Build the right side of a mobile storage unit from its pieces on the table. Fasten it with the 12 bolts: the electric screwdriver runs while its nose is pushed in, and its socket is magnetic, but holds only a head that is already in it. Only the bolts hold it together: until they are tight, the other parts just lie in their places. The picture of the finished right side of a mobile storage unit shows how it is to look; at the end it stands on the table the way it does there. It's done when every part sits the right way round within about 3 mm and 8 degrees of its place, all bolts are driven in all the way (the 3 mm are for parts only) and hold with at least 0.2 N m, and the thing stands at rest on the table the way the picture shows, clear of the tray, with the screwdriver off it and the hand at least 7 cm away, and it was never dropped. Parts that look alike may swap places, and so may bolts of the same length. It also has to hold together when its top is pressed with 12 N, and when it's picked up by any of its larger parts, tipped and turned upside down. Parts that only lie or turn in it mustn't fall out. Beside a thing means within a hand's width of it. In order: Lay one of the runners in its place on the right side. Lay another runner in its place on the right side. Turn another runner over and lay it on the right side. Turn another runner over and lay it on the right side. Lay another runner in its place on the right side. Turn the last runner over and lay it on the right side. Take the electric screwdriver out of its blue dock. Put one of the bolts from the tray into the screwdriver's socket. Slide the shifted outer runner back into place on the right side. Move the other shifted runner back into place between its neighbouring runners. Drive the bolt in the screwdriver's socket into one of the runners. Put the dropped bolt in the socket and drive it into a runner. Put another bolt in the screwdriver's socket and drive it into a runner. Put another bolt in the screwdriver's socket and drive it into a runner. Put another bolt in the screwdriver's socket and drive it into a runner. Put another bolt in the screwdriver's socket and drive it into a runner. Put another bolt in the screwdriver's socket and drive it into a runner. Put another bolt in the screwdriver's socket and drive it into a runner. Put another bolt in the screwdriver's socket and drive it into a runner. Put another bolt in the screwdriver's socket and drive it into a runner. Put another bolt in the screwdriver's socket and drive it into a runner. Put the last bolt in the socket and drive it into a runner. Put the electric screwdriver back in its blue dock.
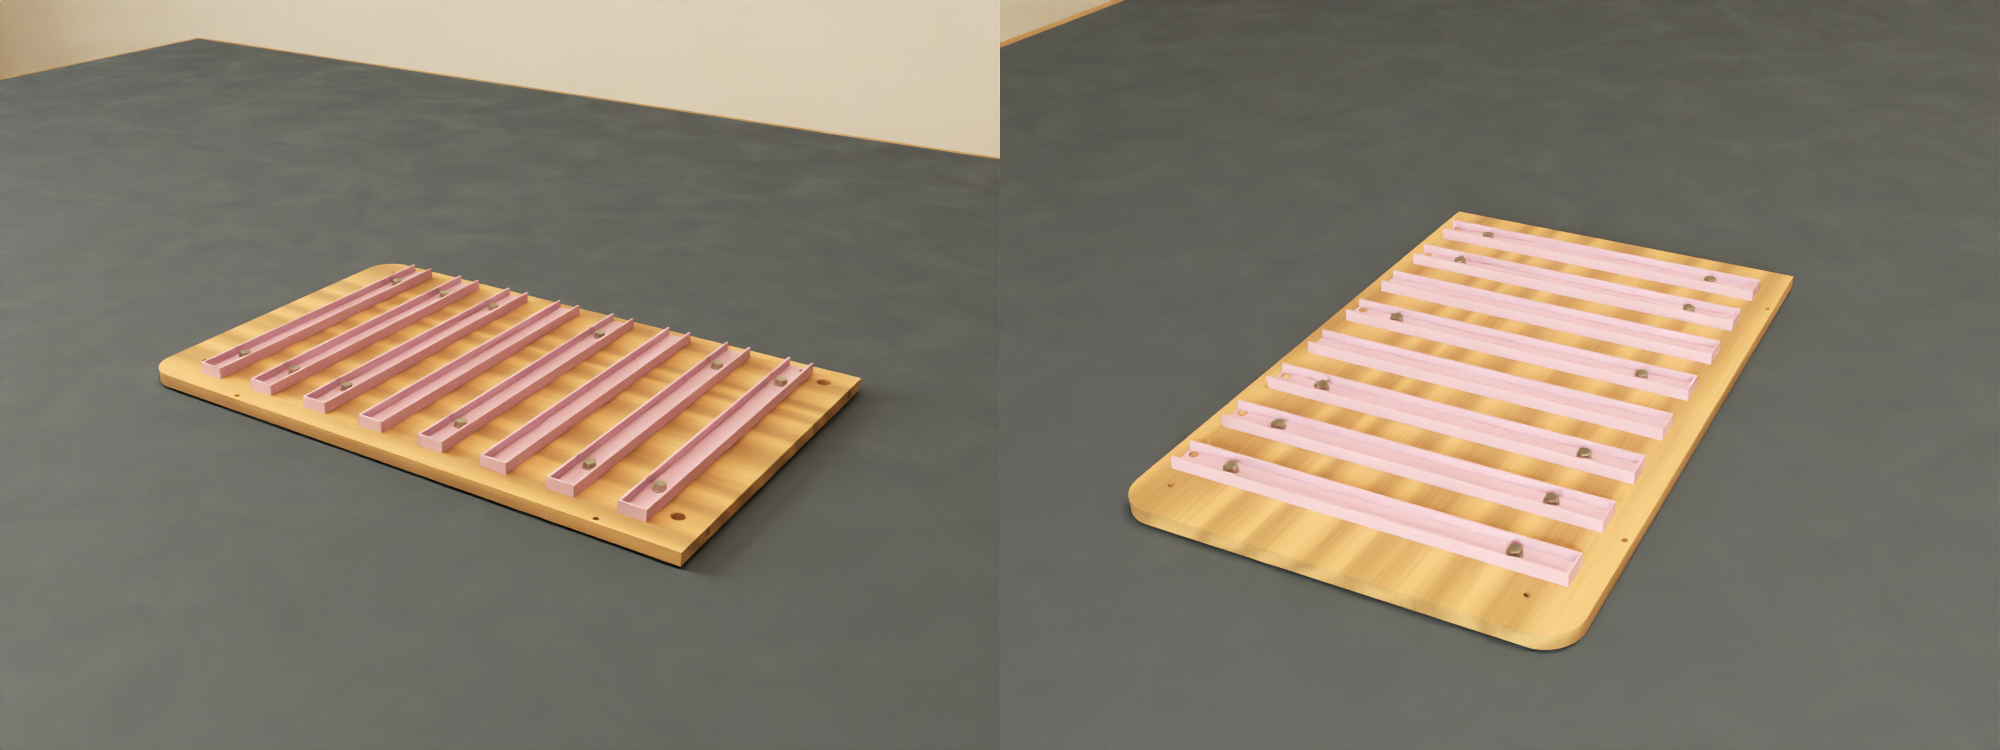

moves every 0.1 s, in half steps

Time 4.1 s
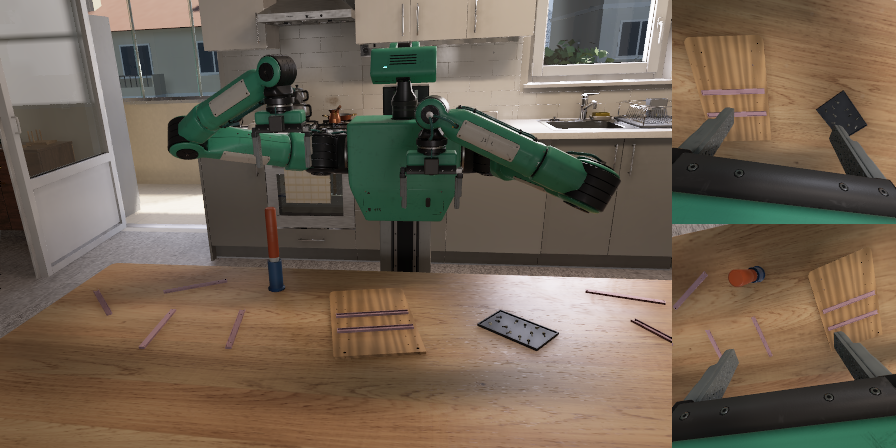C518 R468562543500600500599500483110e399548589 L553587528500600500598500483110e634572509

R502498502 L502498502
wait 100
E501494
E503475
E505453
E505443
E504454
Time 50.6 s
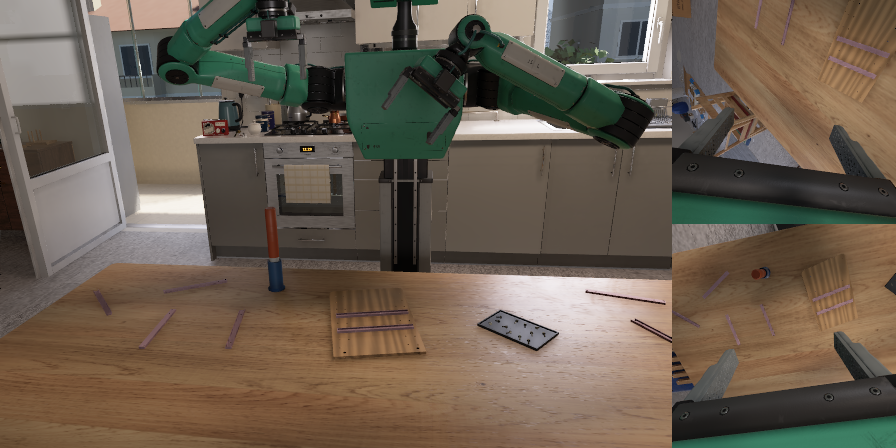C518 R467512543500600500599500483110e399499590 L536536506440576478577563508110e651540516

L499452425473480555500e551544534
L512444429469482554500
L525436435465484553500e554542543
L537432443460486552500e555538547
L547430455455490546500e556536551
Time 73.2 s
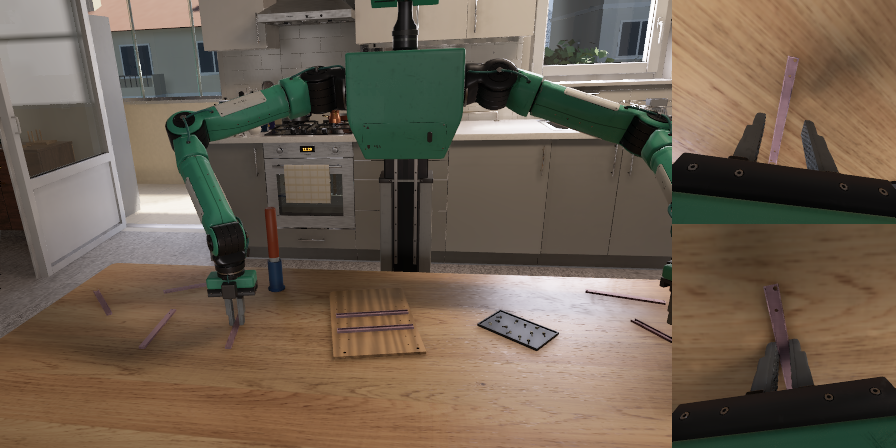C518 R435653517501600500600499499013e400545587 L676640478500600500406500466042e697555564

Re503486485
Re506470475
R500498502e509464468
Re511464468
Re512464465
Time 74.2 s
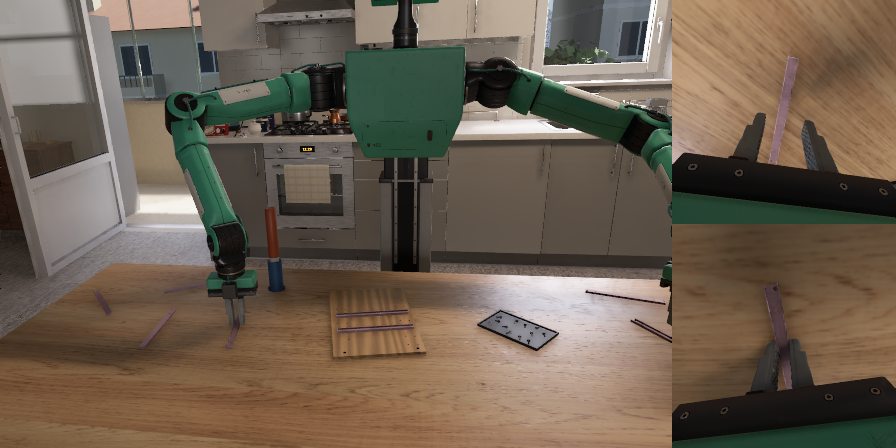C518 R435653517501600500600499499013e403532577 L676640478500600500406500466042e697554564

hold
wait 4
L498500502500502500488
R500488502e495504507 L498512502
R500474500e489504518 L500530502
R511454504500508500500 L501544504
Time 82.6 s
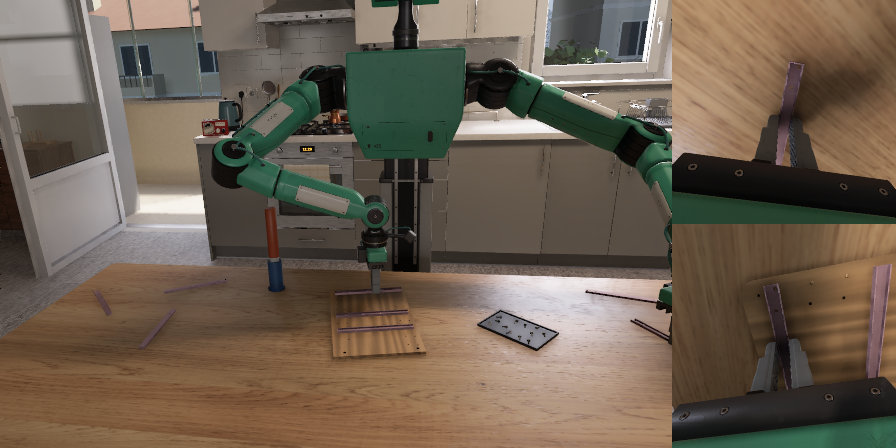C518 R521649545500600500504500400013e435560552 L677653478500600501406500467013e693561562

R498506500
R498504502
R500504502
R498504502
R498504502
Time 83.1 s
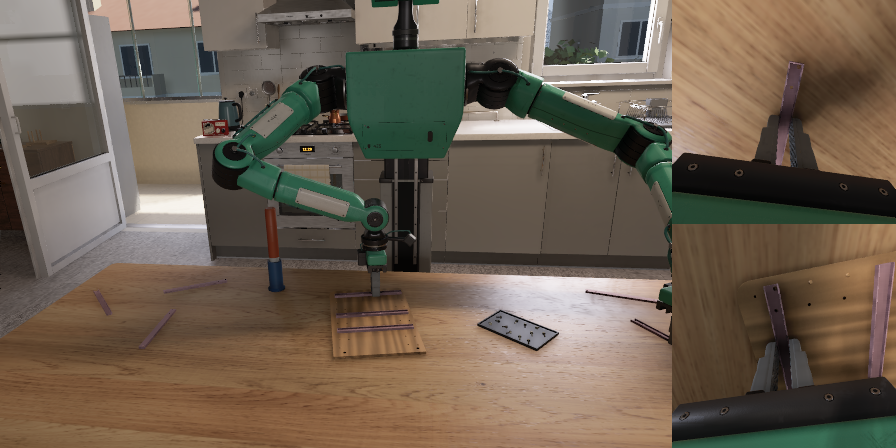C518 R521650545500600500503500400014e435561552 L677653478500600501406500467013e693561562

hold
hold
hold
hold
hold
hold
hold
hold
hold
R500500502
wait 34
R500500502500500500511
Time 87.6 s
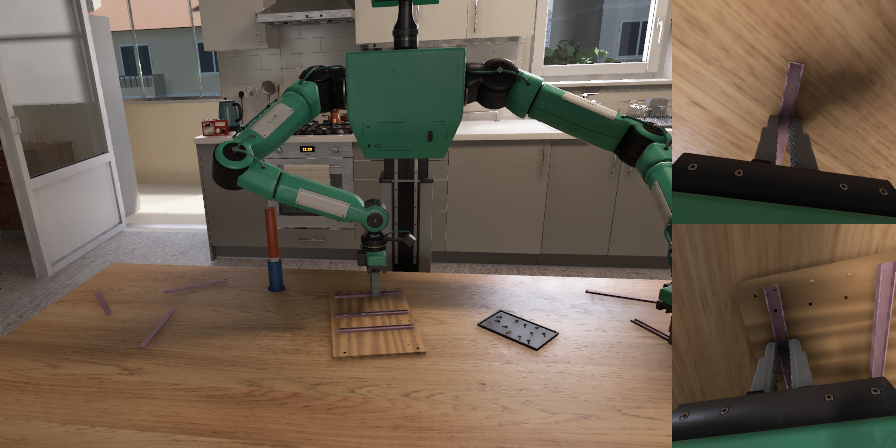C518 R521651545500600500503500400015e435561552 L677653478500600501406500467013e693561562

L498488502
L498474502
L486454502500502498500
L468438502500506500500
R496486503 L435442501500516500500
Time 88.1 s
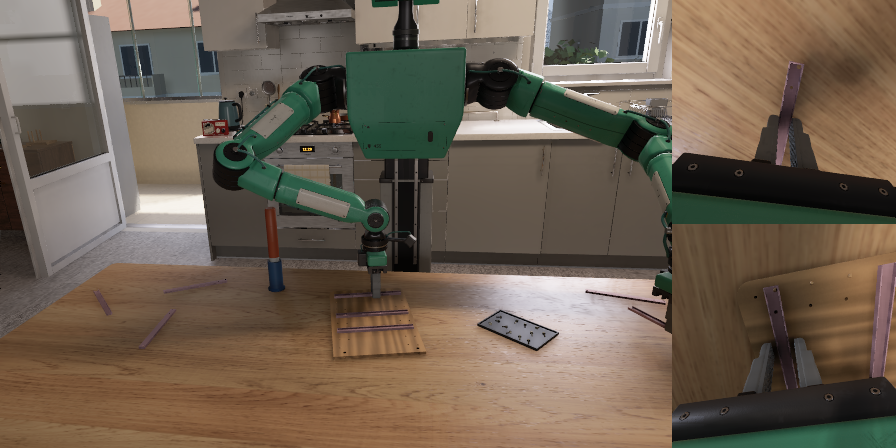C518 R521651545500600500503500400024e436561552 L672643478500600501405500470013e695557563

R494468501 L407460502500524500500
R475452494500506500500 L387482504500532500500
R449444487500512500518 L383490504500536500500
R421456479500520500500e433452534 L385496506500540500500
R400476477500528500500 L389496505500542500500
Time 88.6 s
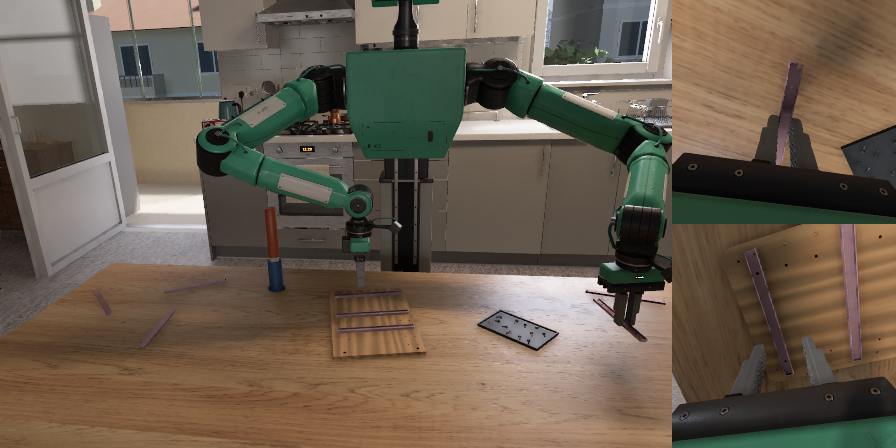C518 R509640542500600500493500400042e426553556 L644640478501600500400501501013e690561557

R390492475500536500500 L388496508500544500500
R390498473500542500500 L384496510500544500500
R391498470498544500500 L386498508500546500500
R393498470498546500500e448474560 L387500506500548502500
R393496470500548500500 L387500506500550502500
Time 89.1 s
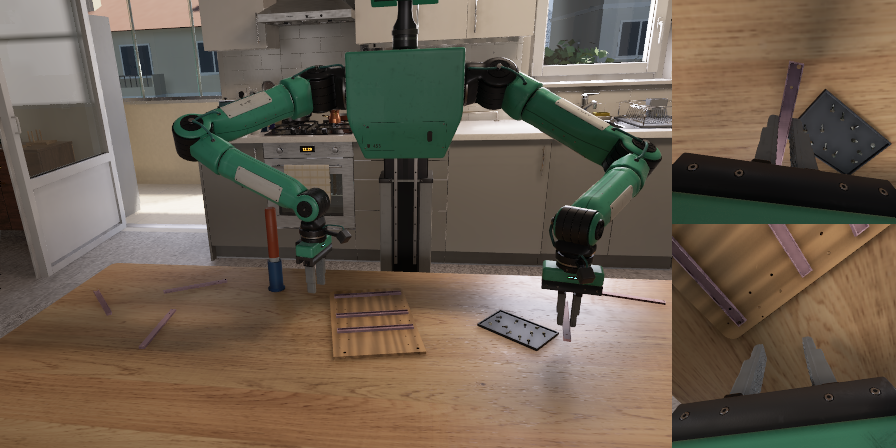C518 R481639534500600499455499411042e408546574 L614639480500600500409500542013e679568547

R392496472500550500500 L387500506500550500500
R392494472500552500500 L385498506500550500500
R392494472500552500500 L386498508500548500500
R391494468498552500500 L386498508500548500500
R391496470498552502500e482484536 L386498508500548500500
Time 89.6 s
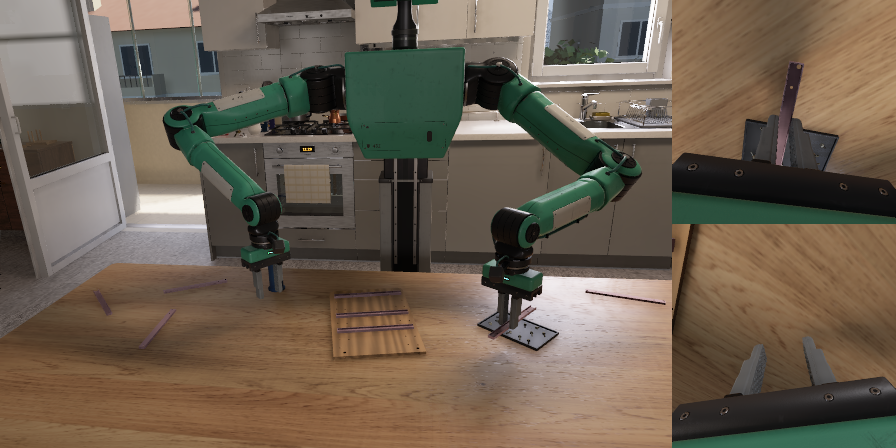C518 R452638525500600499419500441042e399542589 L584639481501600500437500578013e661573535

R389496471500552502500 L386496508498548502500
R389496471500550500500 L388494508498546502500
R390498473498548500500 L388496508500544500500
R392496474498546500500 L385496506500542500500
R392494474500544502500 L388500508500538500500
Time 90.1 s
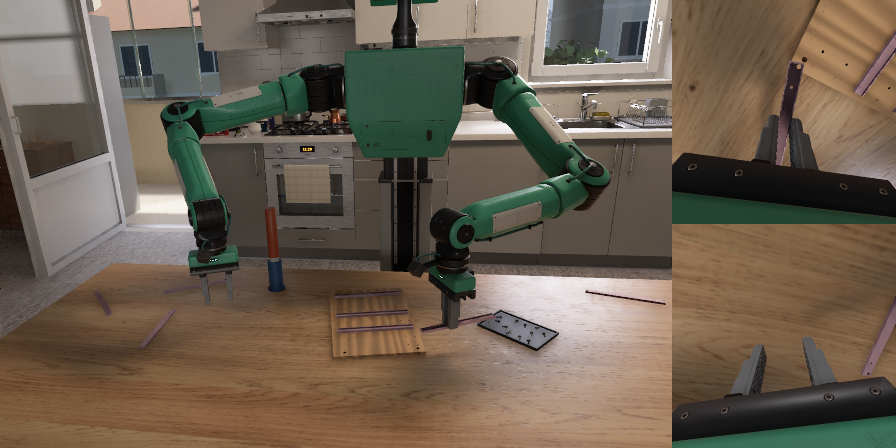C518 R422638518500600500402500482042e395539596 L553639482501600500473500596013e638575525

R393492470500542502500 L389500505498536500500
R395494468498538502500e503498485 L391500505498534502500
R395500470498532500500 L391498505500530502500
R399502471500522500500 L392502507500518500500
R408506475500512502500 L393508505
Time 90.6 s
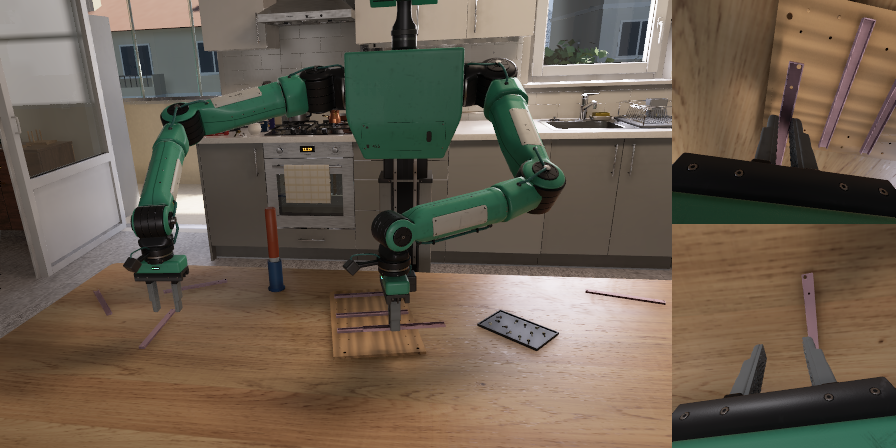C518 R394638509501600500401501510042e396540594 L524640484501600500497500600013e611574520

R431510480 L416524505
R455510488 L444534504
R481504495 L476536502
R496498501 L492528501
L502516502
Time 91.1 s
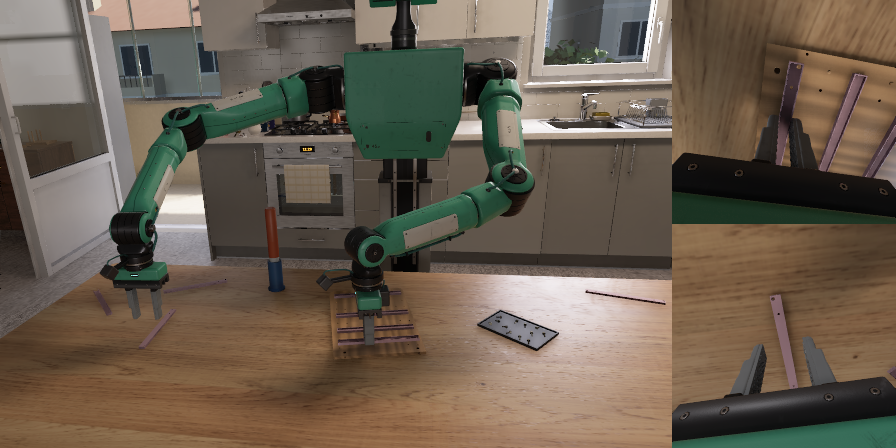C518 R386640507500600500401500511042e398542590 L513648484501600500497500600013e596576523

hold
hold
hold
R502498502
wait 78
R502498502500500500488
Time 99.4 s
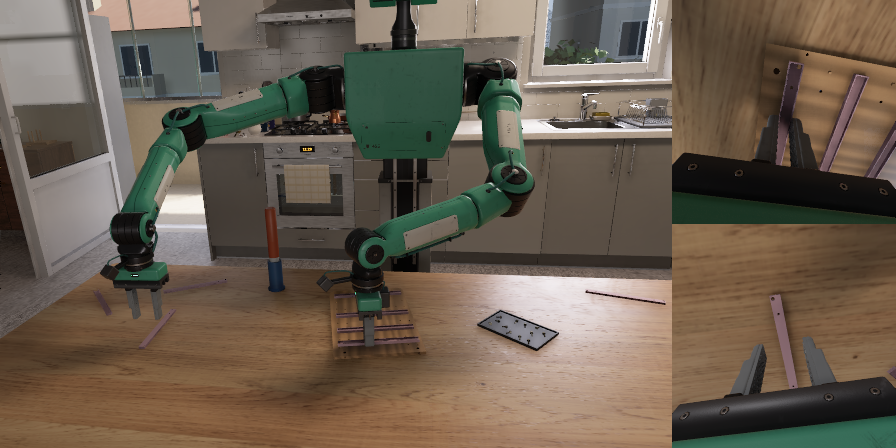C518 R386641507499600500401499511042e398542590 L513649484501600500497501600013e596576523

R501504496 L502500500
R502512487 L502504500
R502526479 L502506500
R501536473500500498500 L502504502
R500536478 L502502502
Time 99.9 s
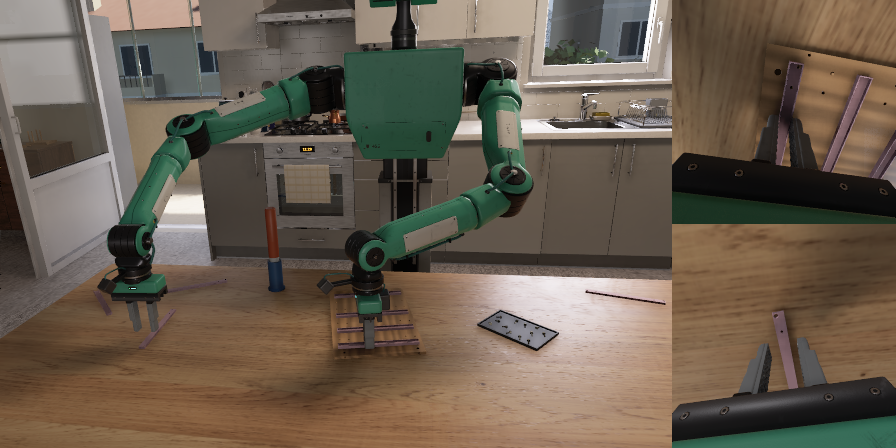C518 R385647502501600500401501511030e402547584 L513650484501600500497500600013e595576523

R500532488 L500502502
R502524498 L500502502
R502518502 L500504502
R502508502
R502502502
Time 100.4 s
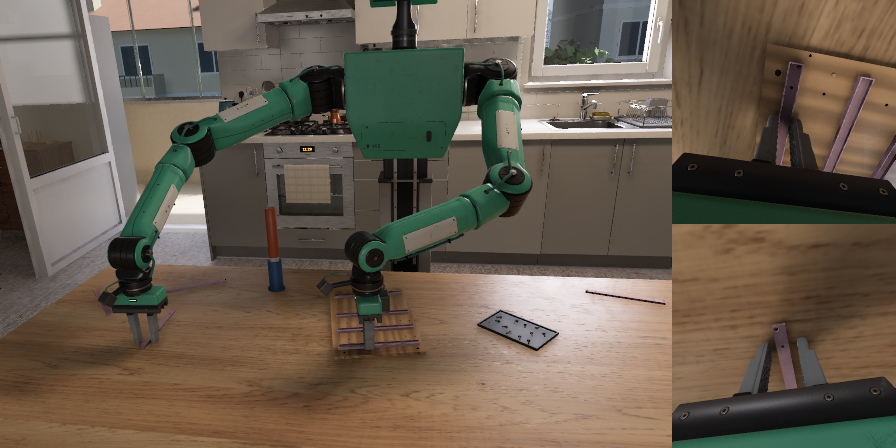C518 R385653501501600500401501511030e405551580 L513650483501600499497501600014e595576524

hold
R502498502500500502481
R502496502
hold
hold
hold
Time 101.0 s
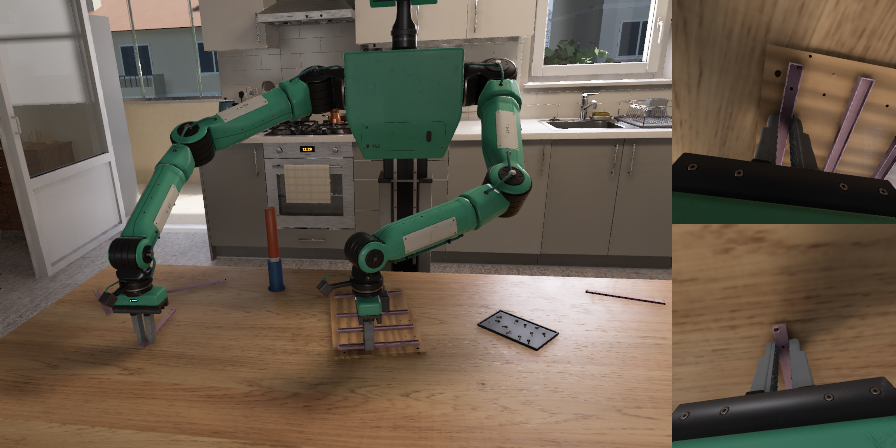C518 R385653501500600500401500511014e405551580 L513651483501600500497501600014e595576524

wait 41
L502500502500502502500
hold
hold
hold
hold
hold
hold
hold
hold
hold
hold
hold
hold
hold
hold
hold
hold
hold
hold
hold
hold
hold
hold
hold
hold
hold
hold
hold
hold
hold
hold
hold
L500498502500500500510
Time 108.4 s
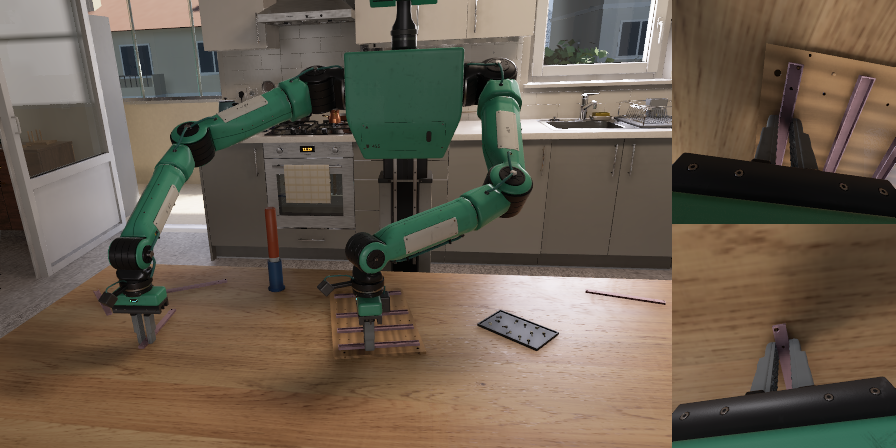C518 R385653501500600500401500511014e405551580 L513651483500600500497500600015e595577524

R502488502
R502474502
R504452501
R506430501500496500500
R517412503500492500500 L504486501
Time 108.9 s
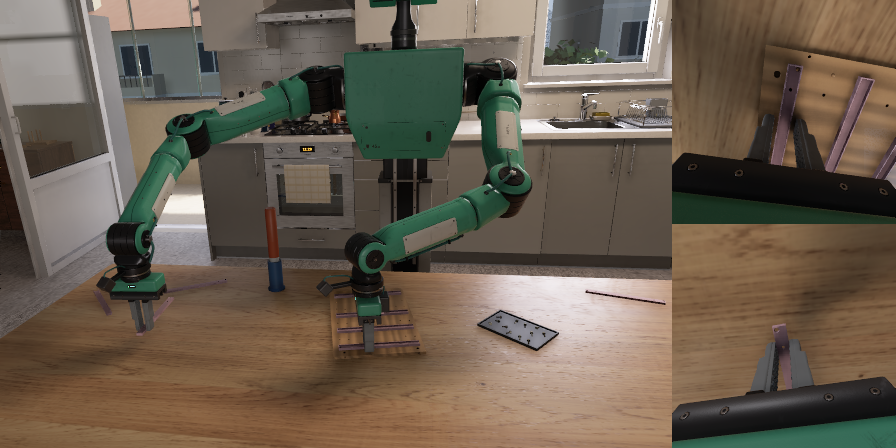C518 R386642501500600500400500509014e402546583 L513651484501600500498500600024e595577524

R533400504500488500500 L504470501500498500518
R558406504500484500500e481452520 L505444503501492504500
R578420505500482498500 L506422509501482508500
R596442503502482498500 L511416516507474527500e568506496
R606462502502480500500 L514422524511472551500
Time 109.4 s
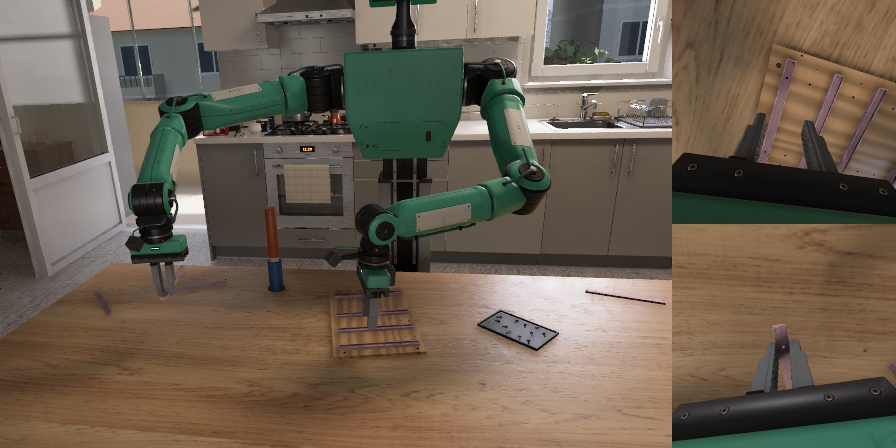C518 R401623501500600500400500496014e397535590 L513636485492600501486498599042e604575521

R616478502500478498500 L522432531516472566500
R619484506499478496500 L526442534521474572500
R621484507497478482500 L529450538525478573500
R623478505494478465500e501504496 L527456540527480574500
R623472505489478449500 L528458542527482574500
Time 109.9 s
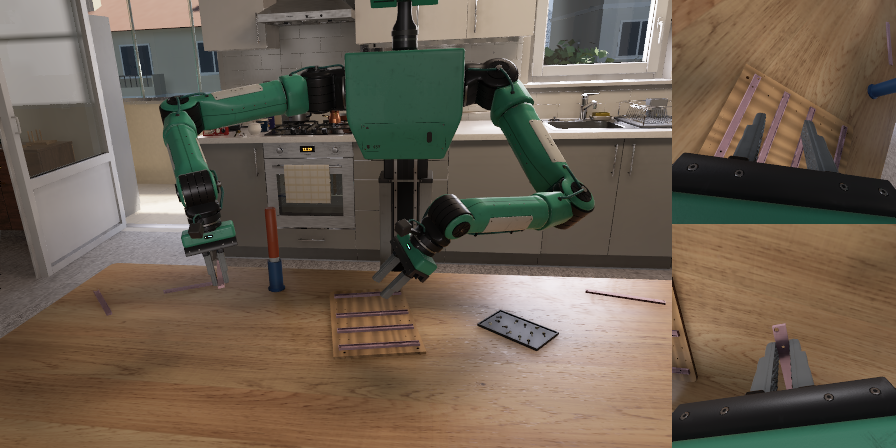C518 R435618502517599497405515474014e397535588 L520620495429570510476463590042e636589535

R622468503486476442500 L530460543529484572500e563568605
R623464505482476434500 L528456544531488572500
R619464506480478430500 L525458548533490573500
R611464509475482427500 L507460550530494568500
R605460510473486426500 L482464548525496559500
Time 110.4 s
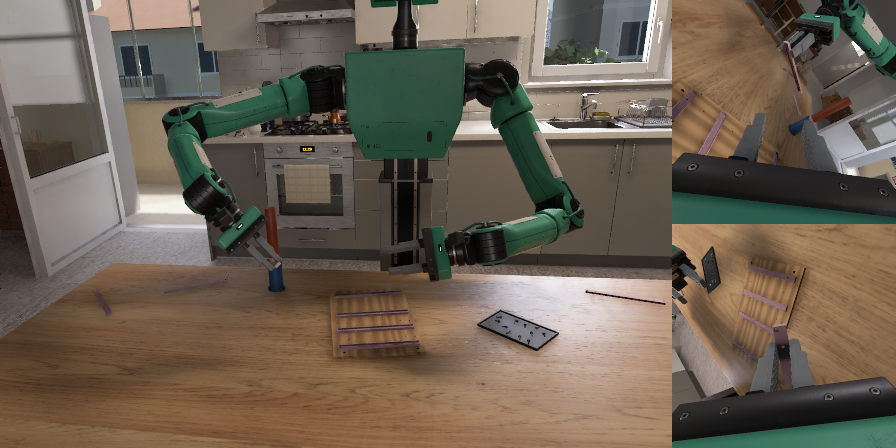C518 R466609504570571491435557450014e397542593 L525609506402513515502433574042e646606562

R599462509473488428500 L466474536515498540500
R599464507473490430500 L463490521507498519500
R596470505474494433500 L477498506
R598476503477496437500
R591482500482500444500
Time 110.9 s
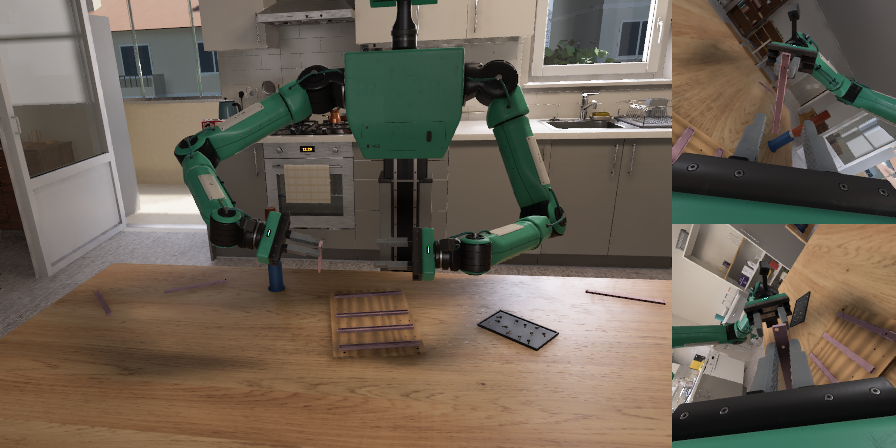C518 R491601506598517488479570432014e402562595 L519607510401500514510430570042e638612569

R585488499488502455500 L503498504
R569494498493502473500
R550496497498500488500
R528498497
hold
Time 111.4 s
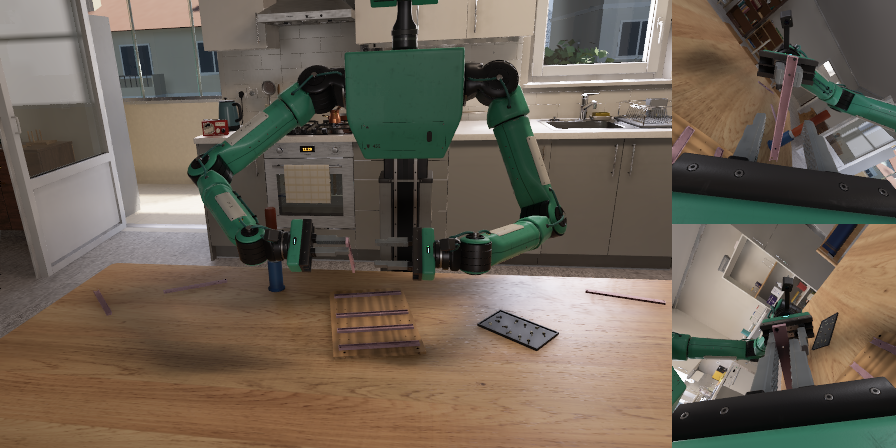C518 R505600505599500487491571430014e410575593 L519607510401500514510430570042e638612569

R502498502
hold
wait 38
L498498502500500500488
L488498502
L474498504
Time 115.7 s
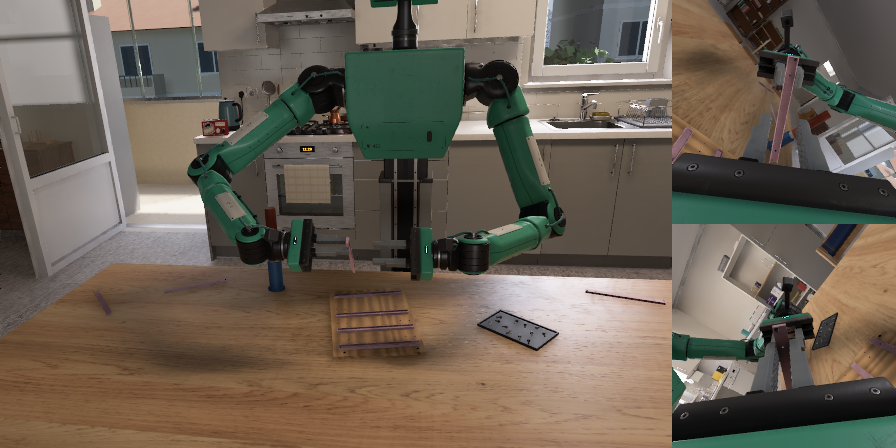C518 R505600505599500487490571430014e410575593 L517607510401500514510430570030e638612569

L460498505500500502500
L452496506
L457498508
L467498506
L476498504
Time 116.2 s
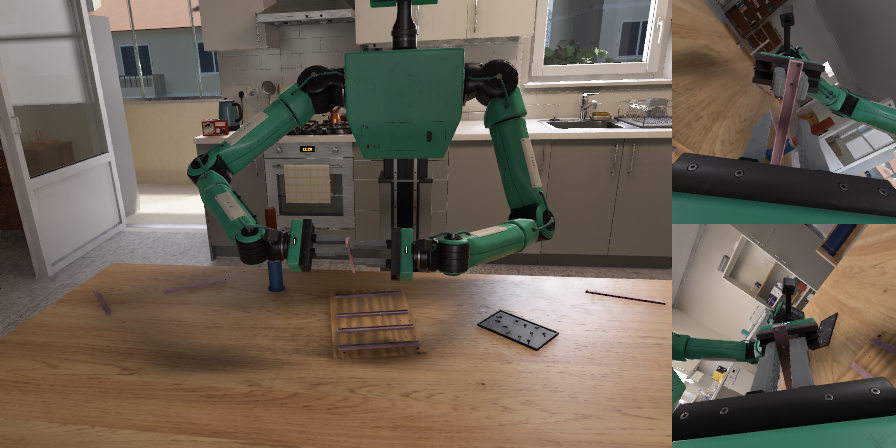C518 R504600505599500487490571430014e410575593 L506607511401499514510430570030e630613567

L484496503
hold
L500498502
L502498502500500500482
hold
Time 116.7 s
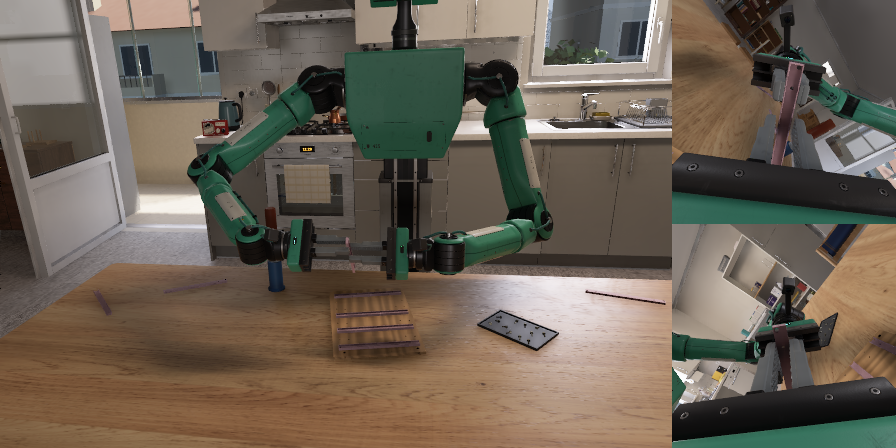C518 R505600505599500487490571430014e410575593 L504607511401499514510430570020e628613566

hold
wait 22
R502498502500500500516
hold
hold
hold
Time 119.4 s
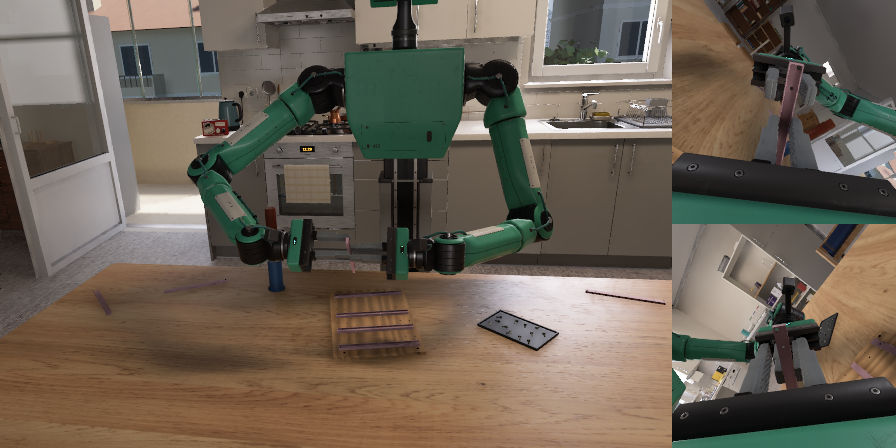C518 R505600505599500487490571430030e410575593 L505607511401499514510430570013e628613566

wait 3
R493498505 L508498501
R477500508 L518500499500500498500
R452504518505500507500e476474516 L530506495494500487500
R432512530513500516512 L535516492487500470500e547472465
R416520541526502530500 L534526486480502453500
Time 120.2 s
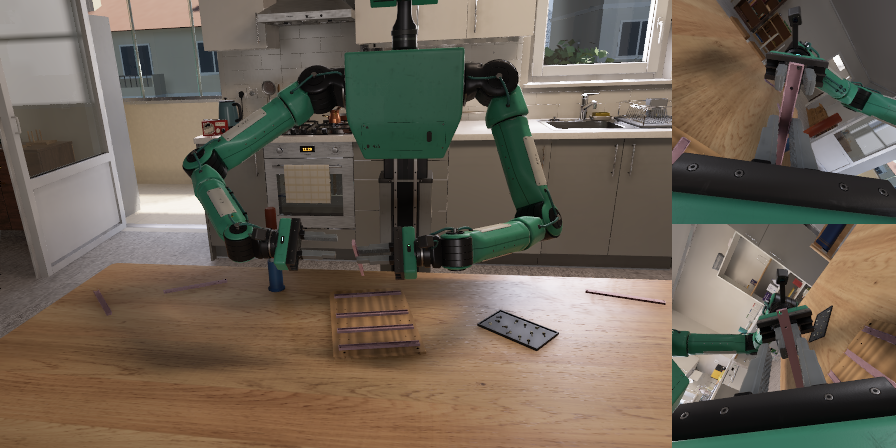C518 R495601508599506486486573433037e405569597 L509609510401510513503432573013e634610563

R413528550538506542500 L531538478475506439500
R412530552545510551500 L527544471472508434500
R412532552550516556500 L525548469472510432500
R414530552551520558500 L523546472474512432500
R418526551549526558500 L519544472474514432500
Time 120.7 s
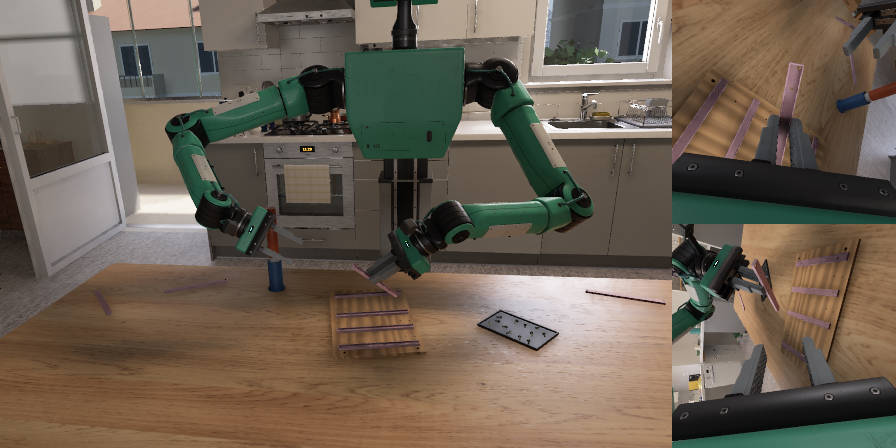C518 R472610521584553488446578469042e393546608 L516621503425565511476458588013e639593540

R421526548545530559500 L518542473476516431500
R423526548543534559500 L515540471478518431500
R423526546539540558500 L511540472480522430500e402448440
R423526546534544557500 L504540475484524430500
R420526551530548556500 L490544479486528442500
